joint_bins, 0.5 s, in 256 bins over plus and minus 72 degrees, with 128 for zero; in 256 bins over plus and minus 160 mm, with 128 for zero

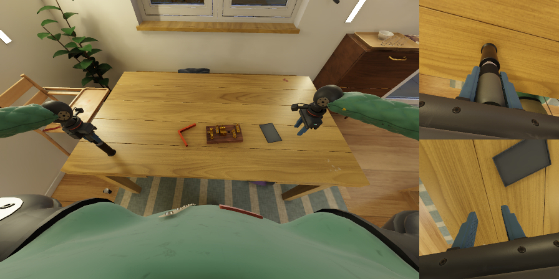R joints 61 77 -78 123 -105 79 -44, 579 -432 190, 0 0 -100, 100 0 0, 40. L joints 43 95 -71 119 79 -63 26, 491 619 151, 1 -1 -100, 0 -100 1, 31. Torso joints 778. Camera 128 4 764, 54 2 -84, 4 -100 0

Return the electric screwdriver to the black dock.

128 128 128 128 128 128 128 94 128 128 128 128 128 129 128 115 128
